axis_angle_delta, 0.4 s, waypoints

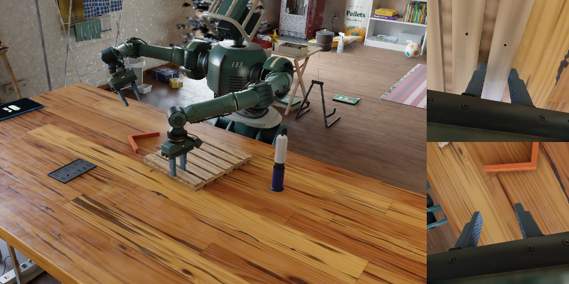R 384 -292 894, -11 45 -89, 93 -28 -25, 54. L 580 130 793, -1 0 -100, 99 -12 -1, 35. Base. Camera 1591 1013 1592, -72 -52 -45, -59 80 2

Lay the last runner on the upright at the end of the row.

left position: 0.0 0.1 -0.4; gripper: 2.5
base: 0.0 0.0 0.0
